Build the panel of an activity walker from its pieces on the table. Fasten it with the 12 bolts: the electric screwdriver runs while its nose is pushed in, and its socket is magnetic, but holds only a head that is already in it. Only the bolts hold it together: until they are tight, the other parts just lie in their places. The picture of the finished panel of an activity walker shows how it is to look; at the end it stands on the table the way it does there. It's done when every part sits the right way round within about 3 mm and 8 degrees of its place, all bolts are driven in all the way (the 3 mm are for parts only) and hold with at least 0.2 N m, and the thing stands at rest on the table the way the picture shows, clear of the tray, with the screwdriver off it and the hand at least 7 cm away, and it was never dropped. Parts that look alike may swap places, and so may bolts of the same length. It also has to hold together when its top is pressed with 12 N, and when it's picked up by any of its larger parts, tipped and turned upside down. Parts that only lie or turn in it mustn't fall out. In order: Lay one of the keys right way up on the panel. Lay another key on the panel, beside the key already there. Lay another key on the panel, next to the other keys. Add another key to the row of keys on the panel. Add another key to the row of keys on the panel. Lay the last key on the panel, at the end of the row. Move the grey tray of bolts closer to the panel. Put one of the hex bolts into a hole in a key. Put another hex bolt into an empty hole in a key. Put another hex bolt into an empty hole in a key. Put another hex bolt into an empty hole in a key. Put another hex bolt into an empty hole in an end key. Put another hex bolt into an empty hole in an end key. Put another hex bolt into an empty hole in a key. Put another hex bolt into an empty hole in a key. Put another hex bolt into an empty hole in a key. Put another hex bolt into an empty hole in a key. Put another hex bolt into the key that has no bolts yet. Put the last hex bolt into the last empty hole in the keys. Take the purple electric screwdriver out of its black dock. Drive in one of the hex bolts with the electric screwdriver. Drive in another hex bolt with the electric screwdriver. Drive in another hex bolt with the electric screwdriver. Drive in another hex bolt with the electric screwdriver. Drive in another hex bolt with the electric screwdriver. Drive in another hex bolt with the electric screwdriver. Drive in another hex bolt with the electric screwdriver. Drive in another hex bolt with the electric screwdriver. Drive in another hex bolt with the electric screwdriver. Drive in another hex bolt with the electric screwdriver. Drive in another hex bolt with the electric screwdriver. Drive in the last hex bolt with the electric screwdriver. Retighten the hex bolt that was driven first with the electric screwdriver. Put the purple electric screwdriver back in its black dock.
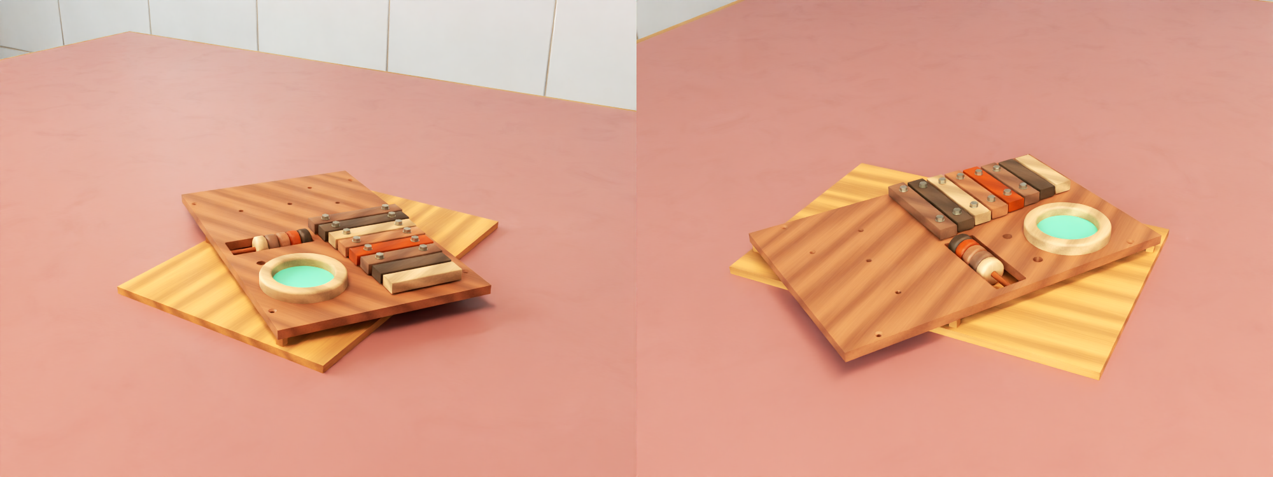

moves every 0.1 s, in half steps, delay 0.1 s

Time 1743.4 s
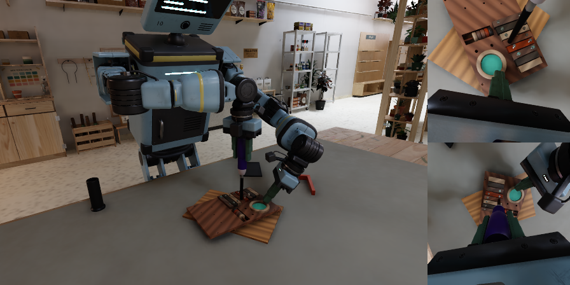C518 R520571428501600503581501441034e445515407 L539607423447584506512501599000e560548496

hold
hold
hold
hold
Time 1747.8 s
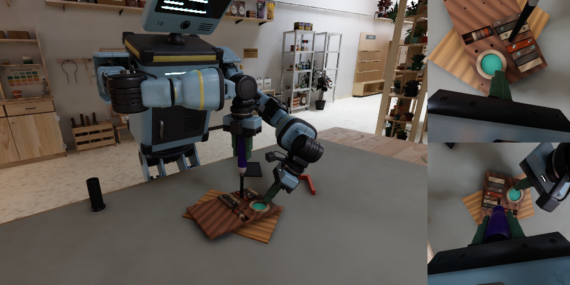C518 R520569428501600503581500441034e445513407 L539607423447584506512501599000e560548496

R500494510500504500500
R500494510500506500500
R499496508
hold
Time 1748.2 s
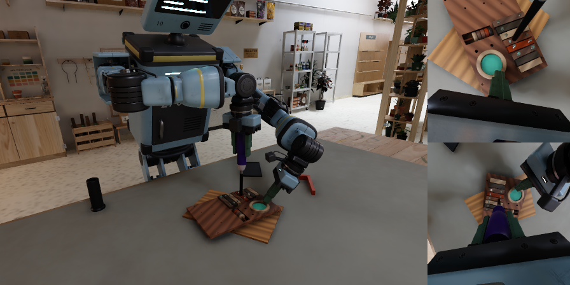C518 R520568431502600502579500439034e445513407 L539607423447584506512501599000e560548496

hold
R502500499
hold
hold
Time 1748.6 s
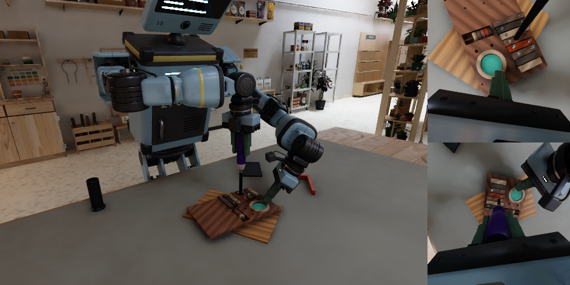C518 R520568431502600502579500438034e445513407 L539607423447584506512501599000e560548496

hold
hold
hold
hold
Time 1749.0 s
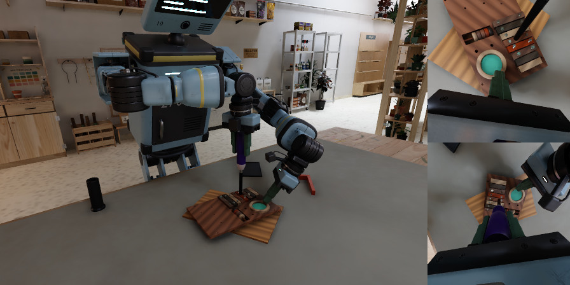C518 R520568431502600502579500438034e445513407 L539607423447584506512501599000e560548496

hold
hold
hold
hold
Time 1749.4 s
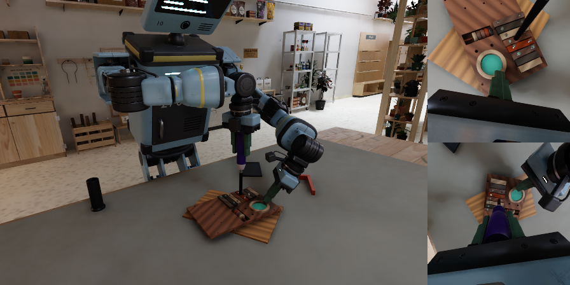C518 R520568431502600502579500438034e445513407 L539607423447584506512501599000e560548496

hold
hold
hold
hold
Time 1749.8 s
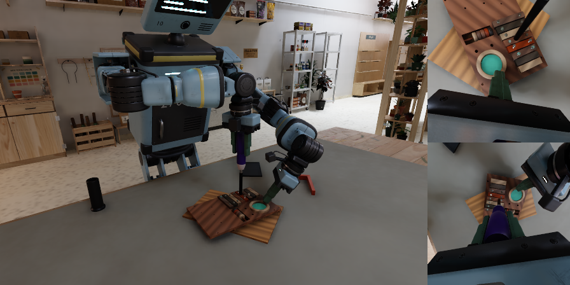C518 R520568431502600502579500438034e445513407 L539607423447584506512501599000e560548496

hold
hold
hold
hold
